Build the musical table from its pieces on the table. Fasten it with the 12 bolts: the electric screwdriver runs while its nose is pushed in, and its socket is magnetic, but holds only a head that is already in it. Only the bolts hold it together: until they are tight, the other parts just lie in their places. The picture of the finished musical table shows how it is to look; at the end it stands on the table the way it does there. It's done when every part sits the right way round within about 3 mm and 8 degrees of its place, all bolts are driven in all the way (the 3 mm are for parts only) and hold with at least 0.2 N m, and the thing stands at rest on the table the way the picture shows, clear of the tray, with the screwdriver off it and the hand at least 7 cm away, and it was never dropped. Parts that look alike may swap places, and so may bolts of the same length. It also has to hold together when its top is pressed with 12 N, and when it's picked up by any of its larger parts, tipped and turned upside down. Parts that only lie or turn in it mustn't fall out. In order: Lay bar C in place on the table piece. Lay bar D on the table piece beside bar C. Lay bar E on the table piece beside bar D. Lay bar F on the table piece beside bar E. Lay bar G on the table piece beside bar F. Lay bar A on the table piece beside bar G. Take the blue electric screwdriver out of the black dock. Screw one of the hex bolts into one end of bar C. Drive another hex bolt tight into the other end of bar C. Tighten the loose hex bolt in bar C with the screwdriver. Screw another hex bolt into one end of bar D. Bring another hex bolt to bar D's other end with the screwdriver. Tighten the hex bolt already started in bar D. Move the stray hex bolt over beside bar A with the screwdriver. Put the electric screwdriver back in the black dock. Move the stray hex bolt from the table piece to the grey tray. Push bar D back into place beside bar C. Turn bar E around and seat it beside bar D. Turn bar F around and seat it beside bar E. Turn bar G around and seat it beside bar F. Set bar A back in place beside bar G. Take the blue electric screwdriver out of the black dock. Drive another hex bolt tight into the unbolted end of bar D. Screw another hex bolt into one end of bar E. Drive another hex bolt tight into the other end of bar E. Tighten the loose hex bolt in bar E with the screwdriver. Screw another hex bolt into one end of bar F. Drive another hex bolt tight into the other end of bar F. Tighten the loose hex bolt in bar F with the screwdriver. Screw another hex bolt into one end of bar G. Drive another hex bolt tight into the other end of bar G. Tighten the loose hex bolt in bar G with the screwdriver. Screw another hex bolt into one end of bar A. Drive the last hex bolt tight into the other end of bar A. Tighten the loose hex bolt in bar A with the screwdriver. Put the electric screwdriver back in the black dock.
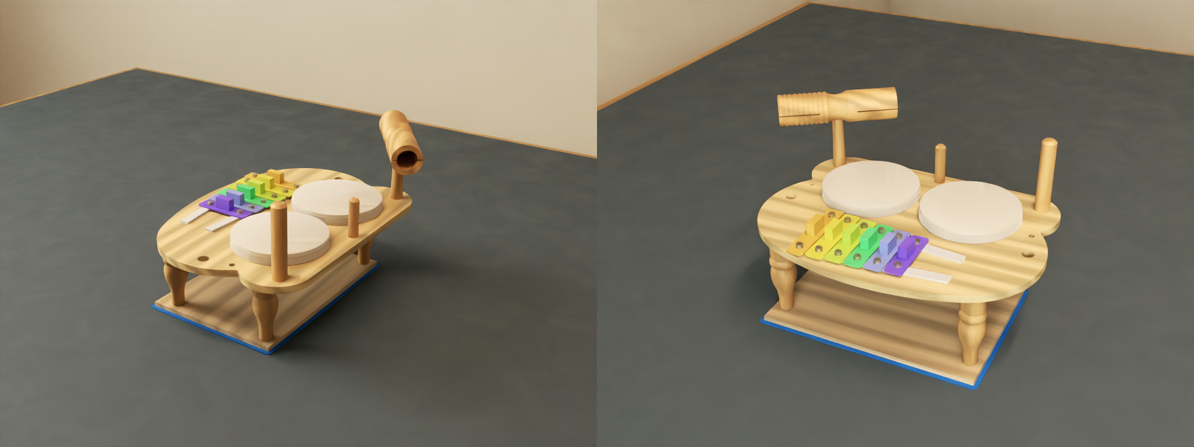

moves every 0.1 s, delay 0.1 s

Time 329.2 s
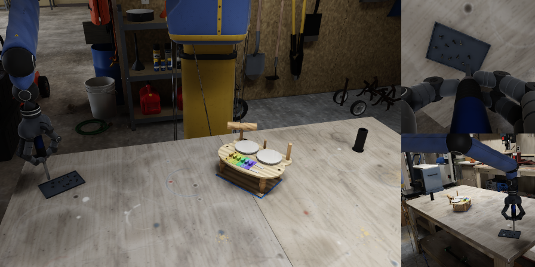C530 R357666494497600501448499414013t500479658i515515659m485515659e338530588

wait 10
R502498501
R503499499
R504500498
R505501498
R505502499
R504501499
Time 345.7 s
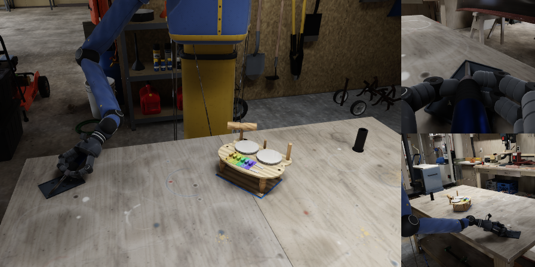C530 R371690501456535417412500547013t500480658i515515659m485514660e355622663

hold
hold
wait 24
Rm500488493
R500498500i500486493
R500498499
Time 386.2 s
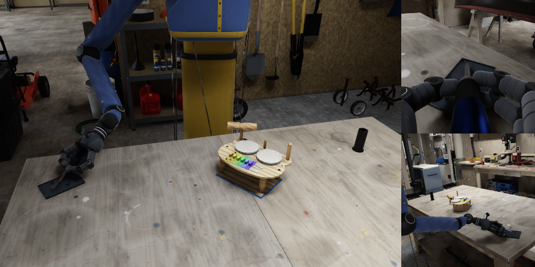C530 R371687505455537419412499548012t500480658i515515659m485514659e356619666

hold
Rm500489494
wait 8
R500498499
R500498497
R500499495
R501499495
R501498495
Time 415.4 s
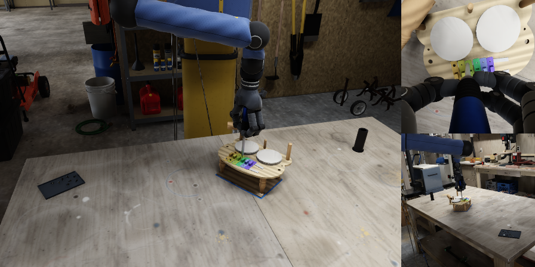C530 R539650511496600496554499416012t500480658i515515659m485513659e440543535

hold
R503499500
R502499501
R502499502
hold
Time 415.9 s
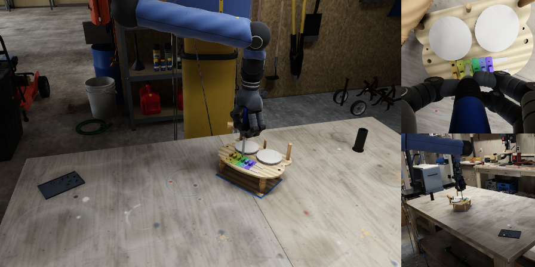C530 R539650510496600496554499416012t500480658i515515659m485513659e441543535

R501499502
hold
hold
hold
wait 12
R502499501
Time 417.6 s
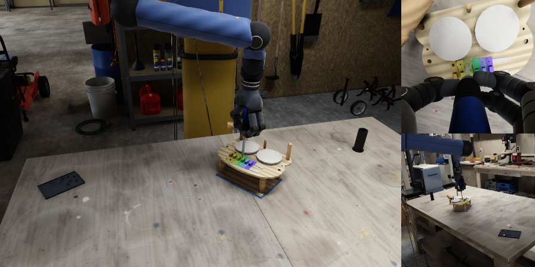C530 R539650510496600495554498416012t500480658i515515659m485513659e441543535

hold
R502499502
R502499503m500491496
R501499503
R500499502
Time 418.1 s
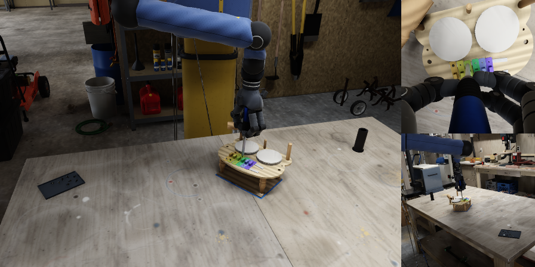C530 R540650511495600495554499416012t500480658i515515659m485513659e441543535

R499499501
hold
R500500500
R501499499
hold
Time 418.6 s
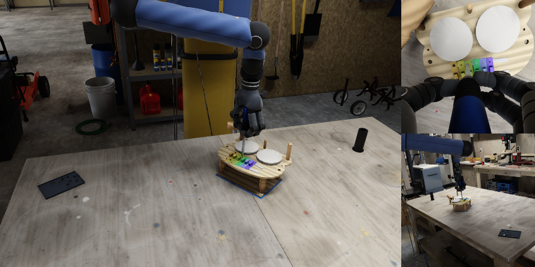C530 R539650511496600496554498416012t500480658i515515659m485513659e440543535

hold
R502499502
hold
hold
hold
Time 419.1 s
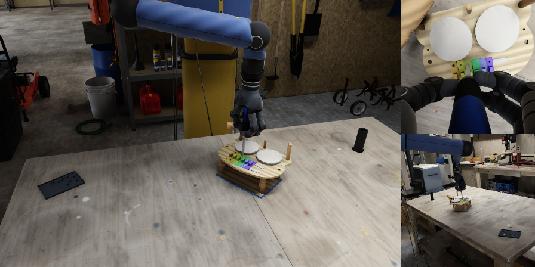C530 R539650510495600496554499416012t500480658i515515659m485513659e441543535

hold
hold
hold
hold
hold
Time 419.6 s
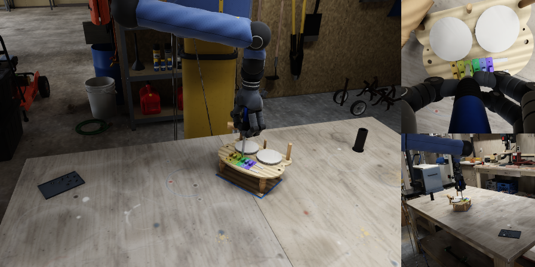C530 R539650510495600495554499416012t500480658i515515659m485513659e441543535

hold
hold
hold
hold
hold
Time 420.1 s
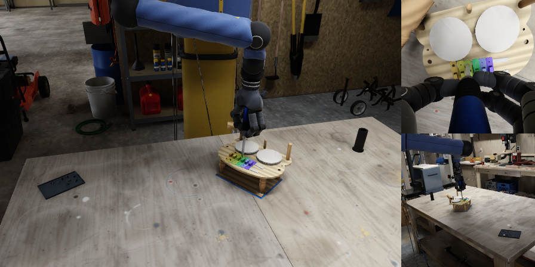C530 R539650510495600495554499416012t500480658i515515659m485513659e441543535

hold
hold
hold
Re502495499
Ri500484491e502489498
R501498501e502489497
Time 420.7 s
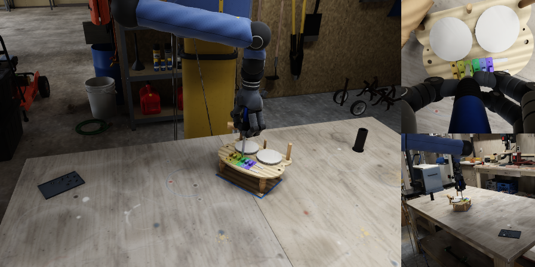C530 R540650510495600495554499416012t500480658i515515659m485513659e441542534

Re502490497
R501496501e502488498
R500494501e503484497
R501491501e503484497
R501490501e502486497
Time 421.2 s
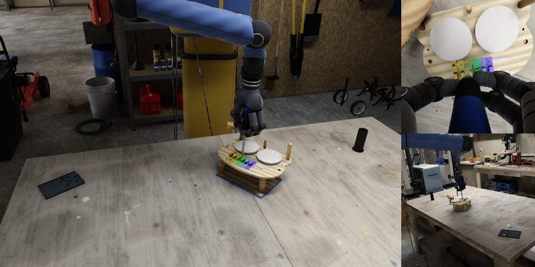C530 R540649510495600495554499416012t500480658i515515659m485513659e442535533

R502488500e503483497
R501490501e503486498
R501492501
hold
hold
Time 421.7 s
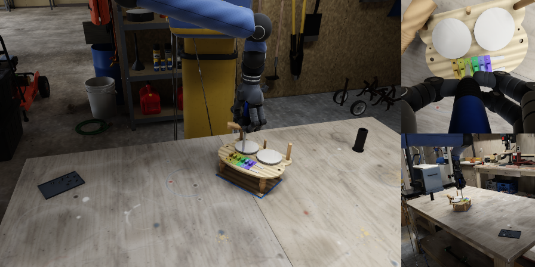C530 R540644510496600495554498416012t500480658i515515659m485513659e443527532

hold
hold
hold
R501496501e502496500
R500490502e503484498
R498487503e500475498
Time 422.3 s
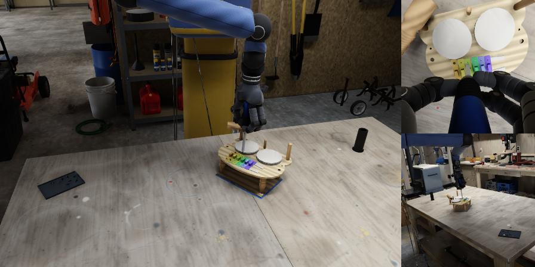C530 R540644510496600496554499416012t500480658i515515659m485513659e443526532

R491492505502500497500e488477499
R486497504503500495500e479482501
R488505505
R494505503501500499500
R499505503
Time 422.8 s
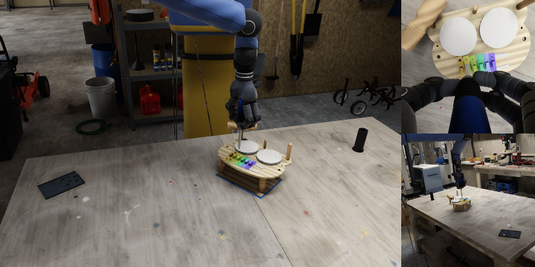C530 R535642512500600498554498416012t500480658i515515659m485513659e437516532

hold
hold
hold
hold
hold
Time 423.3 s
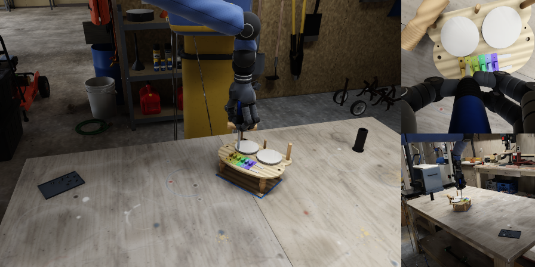C530 R534644512500600499554499416012t500480658i515515659m485513659e436517532

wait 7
Ri500484490
hold
hold
hold
hold
R502499500
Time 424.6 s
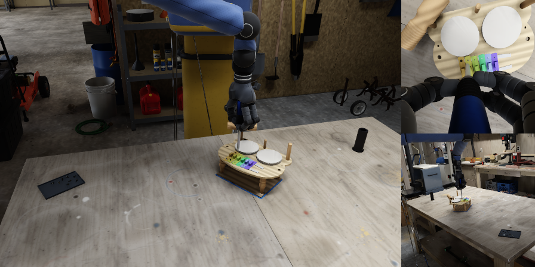C530 R534644512500600499554499416012t500480658i515515659m485513659e436517532

R503500499
R505501499
R505502499
R505502499
R505501499
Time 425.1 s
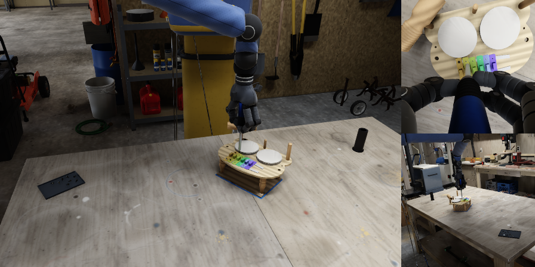C530 R536645511500600499554499416012t500480658i515515659m485513659e438518532

R506501499
R505502499
R505502499
R505502499
R504502500m500492497
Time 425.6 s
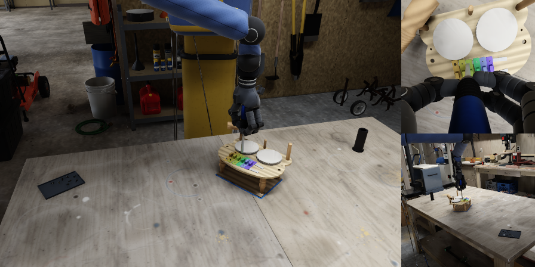C530 R538647510500600499554499416012t500480658i515515659m485513659e441520532

R502502501
R501502502
R501501502
R501501501
hold
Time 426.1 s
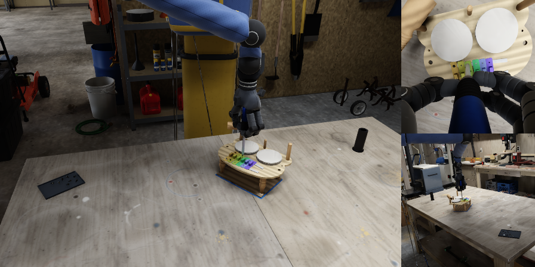C530 R539649510500600499554499416012t500480658i515515659m485513659e442521532

R501500500
R501500500
R501500501
R501498501
hold
hold
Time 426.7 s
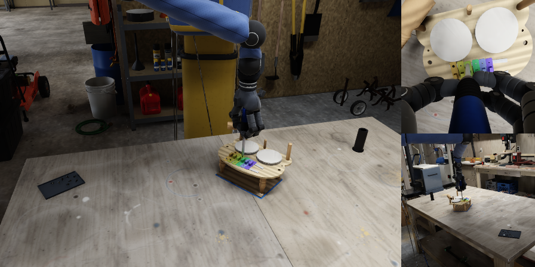C530 R539650510500600499554499416012t500480658i515515659m485513659e442522532

hold
hold
hold
hold
hold
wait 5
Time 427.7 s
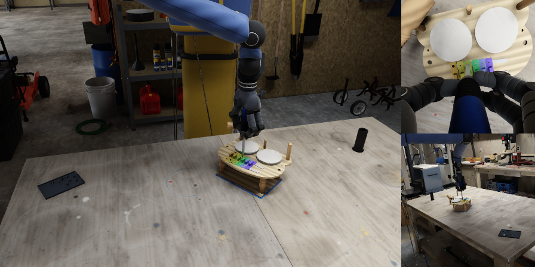C530 R539650510500600499554499416012t500480658i515515659m485513659e442522532

hold
hold
hold
hold
hold
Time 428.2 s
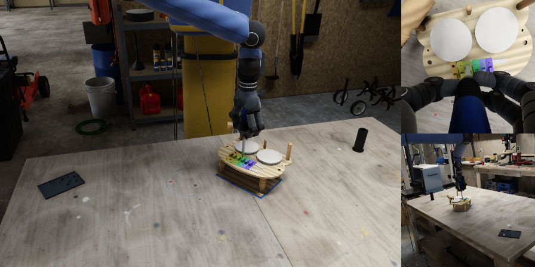C530 R539650510500600499554499416012t500480658i515515659m485513659e442522532

R501499501
hold
R502499501
hold
R501499502
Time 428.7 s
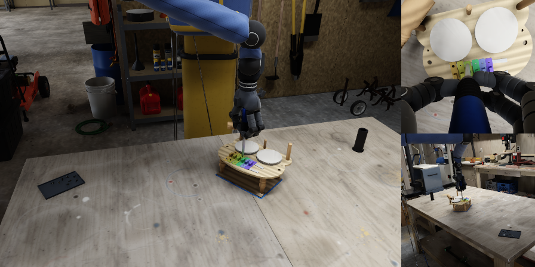C530 R539650510500600499554499416012t500480658i515515659m485513659e442522532

hold
R500499502
R500499501
R500499500
hold
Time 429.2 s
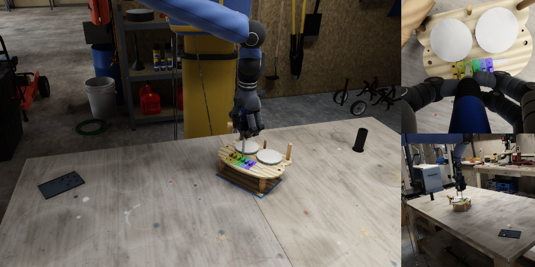C530 R539650510500600498554499416012t500480658i515515659m485513659e442522532

hold
R501499500
R501499501
hold
hold
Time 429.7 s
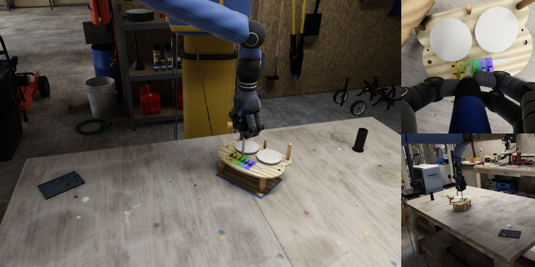C530 R539650510500600499554499416012t500480658i515515659m485513659e442522532

hold
hold
hold
Re486558510
hold
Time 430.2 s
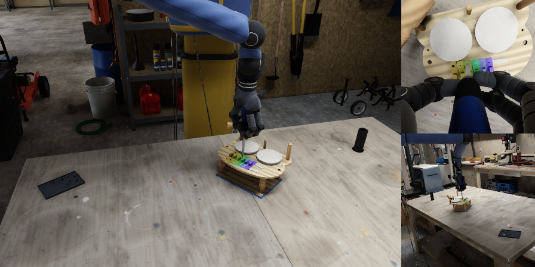C530 R539650510500600498554499416012t500480658i515515659m485513659e442522532

R498501501
hold
hold
hold
hold
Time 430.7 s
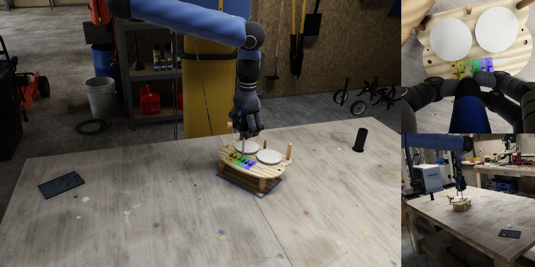C530 R539650510500600499554499416012t500480658i515515659m485513659e438536534

hold
hold
hold
hold
hold
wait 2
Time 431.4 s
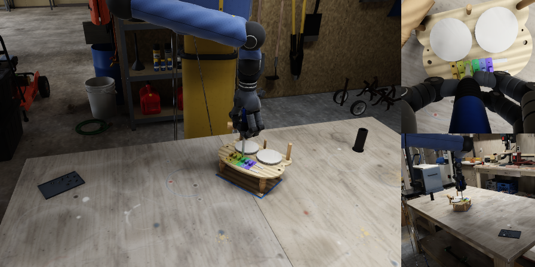C530 R539650510500600499554499416012t500480658i515515659m485513659e438536534

hold
R502499500
hold
R502499502
R501499503
R500499503
hold
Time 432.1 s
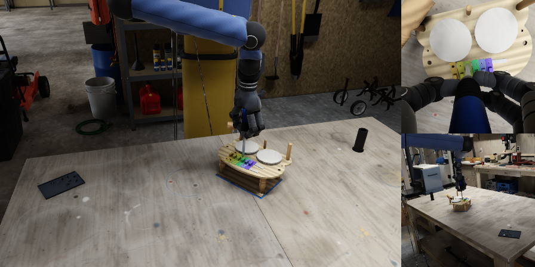C530 R539650510500600498554499416012t500480658i515515659m485513659e438536534

R499499501
hold
R500499500
R501499499
R502499499
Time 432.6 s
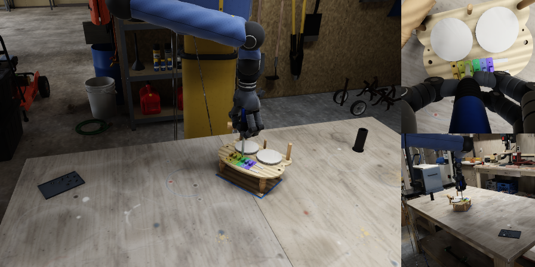C530 R538650510500600499554499416012t500480658i515515659m485513659e437536534

hold
R502499502
hold
hold
hold
